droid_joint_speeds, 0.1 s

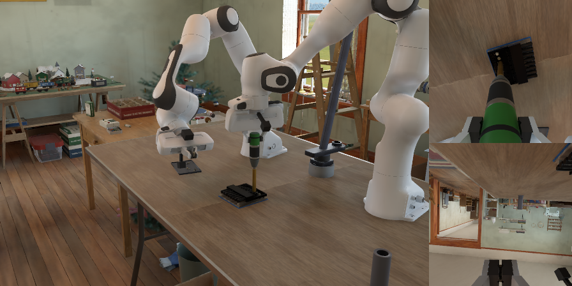R joints -21 26 40 129 91 48 -153, 556 -61 171, 9 94 -34, -100 7 -6, 3. L joints 28 -8 19 146 4 42 -61, 364 34 220, 0 0 -100, 97 -26 0, 35. Camera 1202 1146 635, -50 -82 -30, -85 52 -2

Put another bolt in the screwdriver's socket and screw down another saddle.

[0.09, 0.22, 0.00, -0.17, 0.03, 0.05, 0.04, 1.00, 0.00, 0.00, 0.00, 0.00, 0.00, 0.00, 0.00, 1.00]
